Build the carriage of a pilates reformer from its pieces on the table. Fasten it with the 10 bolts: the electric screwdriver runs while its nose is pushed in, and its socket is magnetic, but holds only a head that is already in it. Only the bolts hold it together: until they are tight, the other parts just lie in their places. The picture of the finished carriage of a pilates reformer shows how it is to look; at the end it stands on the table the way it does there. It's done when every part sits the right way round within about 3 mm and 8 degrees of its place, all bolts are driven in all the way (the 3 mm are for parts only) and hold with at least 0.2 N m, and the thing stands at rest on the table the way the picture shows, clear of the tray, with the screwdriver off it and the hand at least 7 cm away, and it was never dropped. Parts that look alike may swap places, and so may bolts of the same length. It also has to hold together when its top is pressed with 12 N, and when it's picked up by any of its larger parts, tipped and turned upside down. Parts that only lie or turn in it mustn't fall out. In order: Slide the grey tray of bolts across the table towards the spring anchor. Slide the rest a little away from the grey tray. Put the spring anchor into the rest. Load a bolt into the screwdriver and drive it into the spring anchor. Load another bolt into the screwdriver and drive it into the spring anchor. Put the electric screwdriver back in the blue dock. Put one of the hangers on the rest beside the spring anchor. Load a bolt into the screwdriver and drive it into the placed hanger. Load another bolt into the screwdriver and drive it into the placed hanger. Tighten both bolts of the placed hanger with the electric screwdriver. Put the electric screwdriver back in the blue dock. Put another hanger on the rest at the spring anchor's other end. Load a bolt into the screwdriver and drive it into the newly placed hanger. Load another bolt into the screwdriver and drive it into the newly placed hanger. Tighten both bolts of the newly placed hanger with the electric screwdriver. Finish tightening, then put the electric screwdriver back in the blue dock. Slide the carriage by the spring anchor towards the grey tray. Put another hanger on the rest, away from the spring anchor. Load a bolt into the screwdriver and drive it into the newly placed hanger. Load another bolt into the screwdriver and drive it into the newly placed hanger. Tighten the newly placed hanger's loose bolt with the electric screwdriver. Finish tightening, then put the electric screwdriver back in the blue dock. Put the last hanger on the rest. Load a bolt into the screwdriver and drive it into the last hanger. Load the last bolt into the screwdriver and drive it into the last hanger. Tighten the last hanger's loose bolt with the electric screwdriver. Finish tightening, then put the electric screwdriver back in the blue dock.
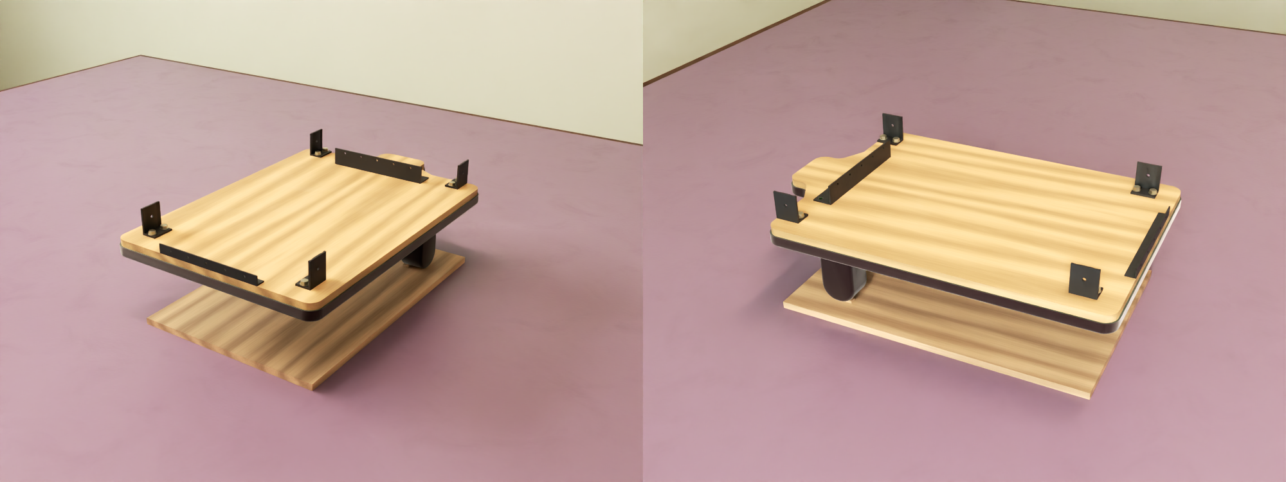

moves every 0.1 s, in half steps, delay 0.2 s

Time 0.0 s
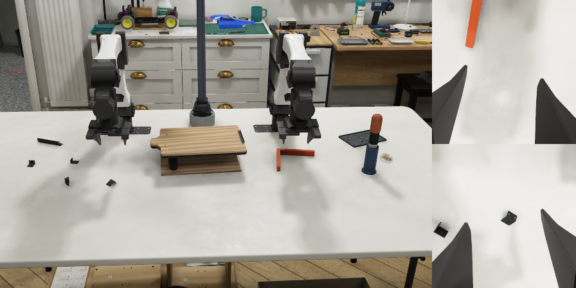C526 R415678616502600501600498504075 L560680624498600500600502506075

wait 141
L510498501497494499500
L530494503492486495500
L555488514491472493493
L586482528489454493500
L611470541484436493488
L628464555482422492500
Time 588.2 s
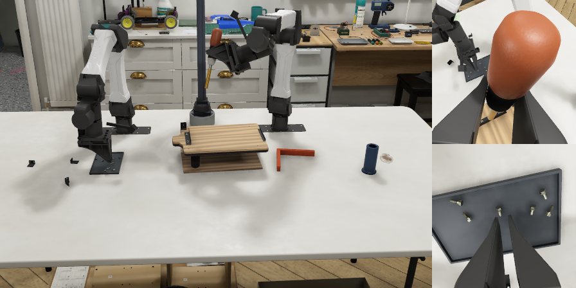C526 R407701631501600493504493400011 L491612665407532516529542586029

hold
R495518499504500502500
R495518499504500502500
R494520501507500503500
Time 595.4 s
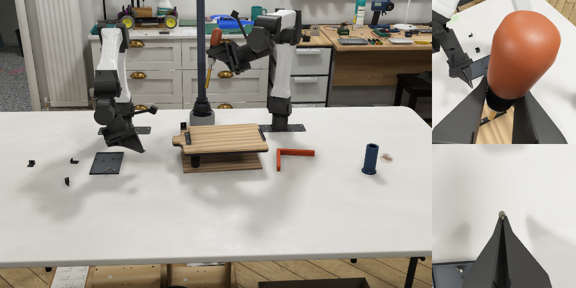C526 R439688627540591491522481404002 L491612665407532515529542586029

R648396545523470433500
R640392556526468434500
R631388564528468434500
R621384568531466435500
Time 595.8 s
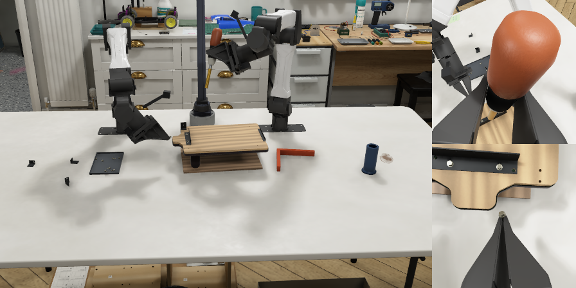C526 R461676631564577503532477408002 L491612665407532515529542586029

R606388565533468438500
R589394556533470446500
R567412546532476456500
R546430535527482468500
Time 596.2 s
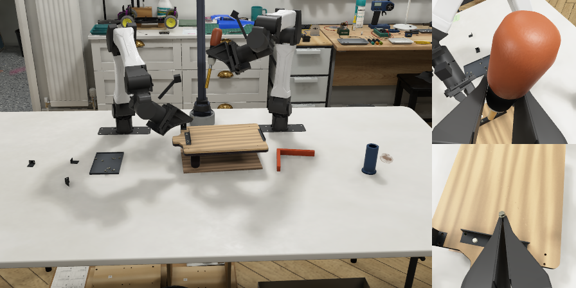C526 R480661642582553524542474413002 L491612665407532515529542586029

R529450525523488477500
R518466515519492484500
R512476509
hold
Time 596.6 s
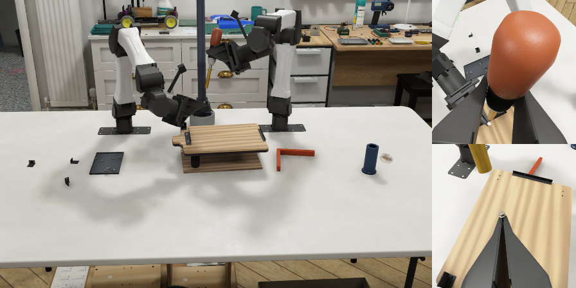C526 R487652647585538535546475415002 L491612665407532515529542586029

hold
R507490500510498497500
R507492500
hold
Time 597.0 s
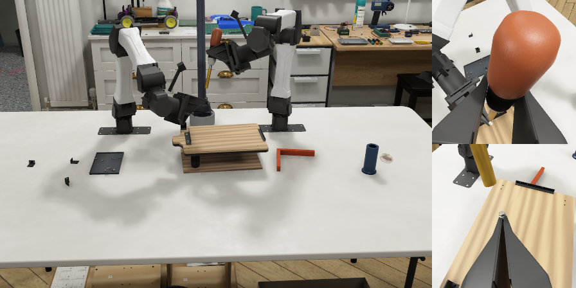C526 R487650648586535537547475415002 L491612665407532515529542586029

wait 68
R504494500504500500500 L503476510497500507500
R502494499500500500500 L498484504499502505500
R500494500499500498500 L497486499500500504500
L495486496502500503500
L496488493504498502500
L498488492504498502500
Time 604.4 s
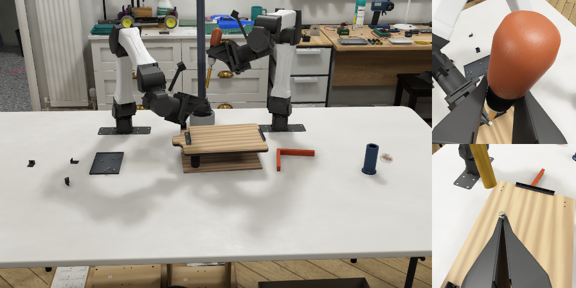C526 R487650648586534538547475415002 L491612665407532516529542586029

L497492488505498501500
L494498482507498500500
L492504479509498499500
L491506477509498499500
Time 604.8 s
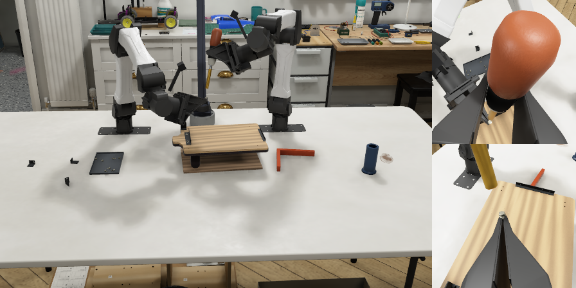C526 R487650648586534537547475415002 L491613665407533515528540587029

L491506477510500501500
L493502481508500502500
L493500483
L495496487505500504500
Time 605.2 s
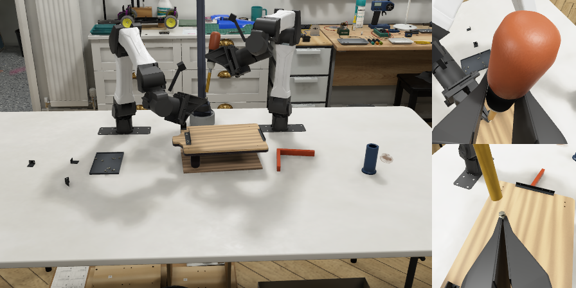C526 R487650648586534537547475415002 L490615662407534515528536589029

L497492490
hold
hold
hold
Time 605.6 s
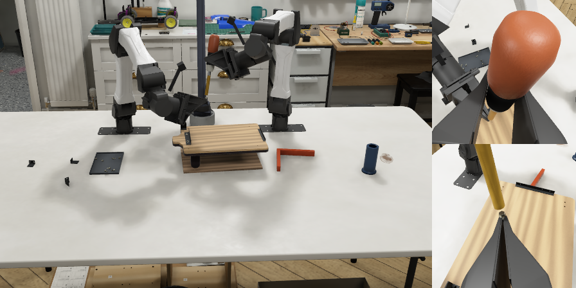C526 R487650648586534537547475415002 L489617661408535516528533590029

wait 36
R500496500 L496490493503502505500
L494494490504504507500
R501486502500498496500 L493504483505502504500
R502468508502496487500 L491520477503500498500
R502446515503494477500 L493536472502496492500
R502420522507490468500 L494556462501492483500
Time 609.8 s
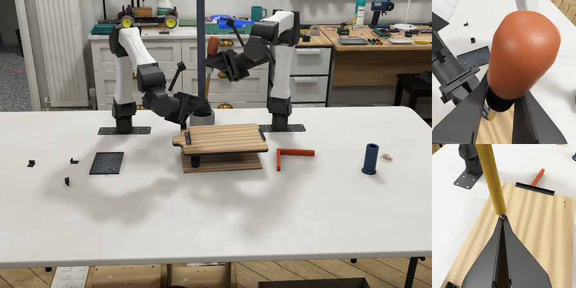C526 R487650648586534537547475415002 L489619660408535517529531591029

R501398530508488458500 L494578450502488476500
R500378535508486451500 L493596441500486469500
R498364540510484446500 L494606436500484465500
R496356544512482442500 L496612435501482462500
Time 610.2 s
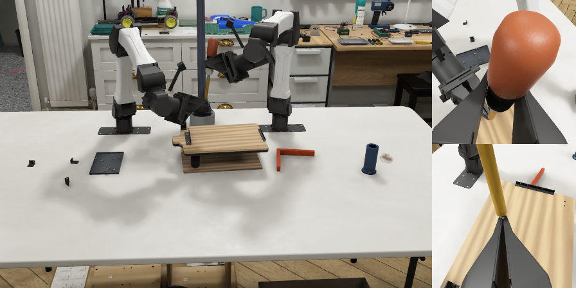C526 R487650648586534537547475415002 L488620659408536517529530591029

R495352547511480440500 L497612437498482462500
R495350550 L498610438
hold
hold
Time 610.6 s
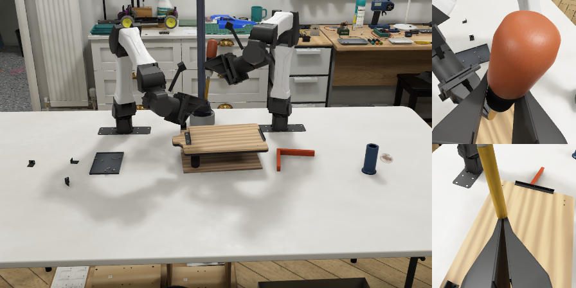C526 R487649648587534537546475415002 L488621658409537517529529591029

hold
hold
R498370543511482447500 L498588450498486469500
R501402532507486461500 L498552469496490481500
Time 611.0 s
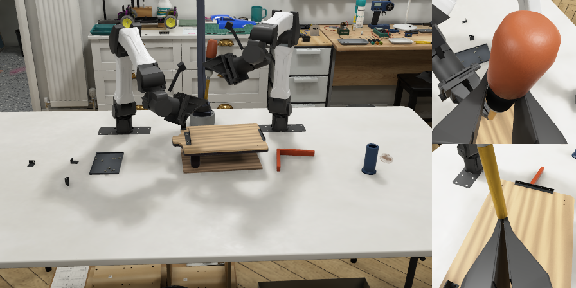C526 R487649648587534537546475415002 L488622658409537517528529591029

R503436521505490474500 L499516487494496494500
R502470511502496487500 L501484506493502504500
R501484506500498493500 L504472514494504510500
R503482505 L504472514
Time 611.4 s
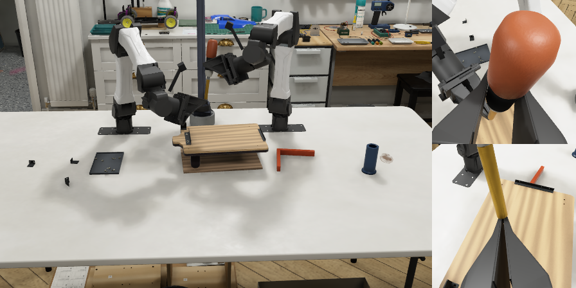C526 R487650648586535537546475415002 L488621658408536517529529591029

hold
hold
hold
hold
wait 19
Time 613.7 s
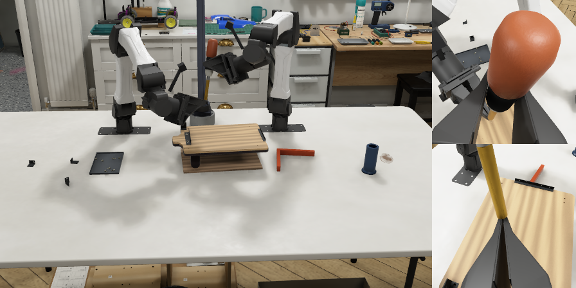C526 R487651648586536537547475415002 L488620658408535518529530591029

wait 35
R504478507501498490514
R504478507501498490512
hold
hold
R501484506
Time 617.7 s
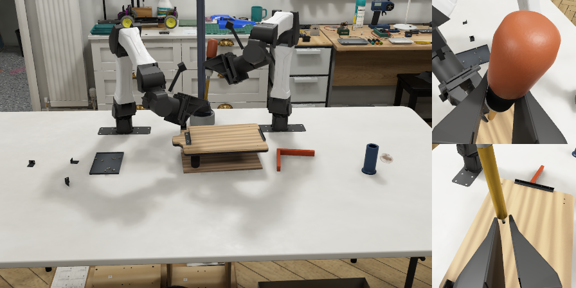C526 R487650648586535537546475415014 L488620658408535518529530591029

R499492498501500497500
R493504488499502503500 L501476509496504509500
R483508482500502507500
R472508477499504510500
R456514468501508518500 L492482510499508510500
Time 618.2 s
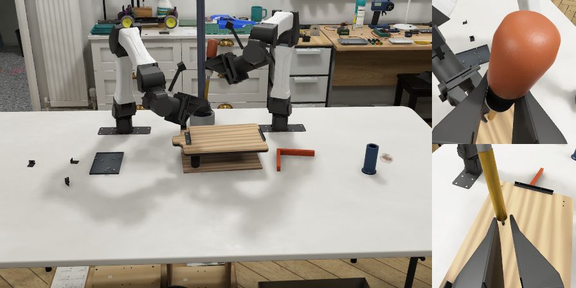C526 R487650648586534537546475415014 L488620659408535518529530591029

R440526466508512525504 L478490511501514509500
R425544472518520538500 L460510515506522506500
R416560484531526552500 L438532521511532503500
R409578491539532563500 L420550526514538501500
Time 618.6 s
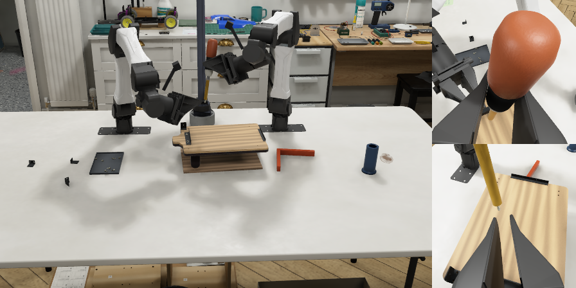C526 R481650644586538533543478412018 L487621659408535519530529591029

R401596501545536568500 L412560536516540500500
R397598507549538571500 L417558537516538500500
R398588512544536567500 L430550530514532501500
R411570515536530557503 L449532516511522503500
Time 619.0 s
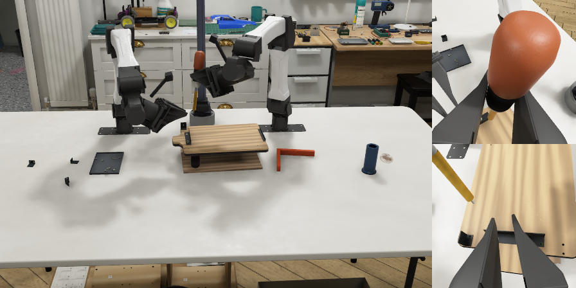C526 R469661640580553528532502405018 L476633662415538537546518587029

R429552517528524546500 L469512507508514505500
R448536519520516534496 L485492502
L491478501
hold
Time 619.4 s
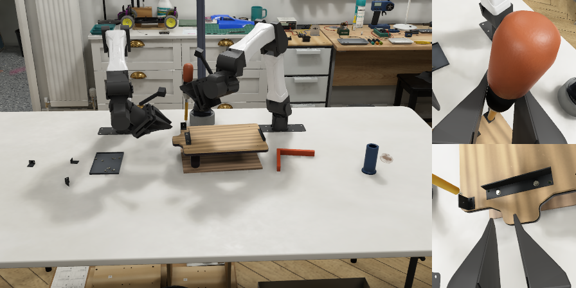C526 R457671640569567527514525404017 L468643665421539548555509583029

hold
L494474501502504511500
R490498511504504507500
R490498511
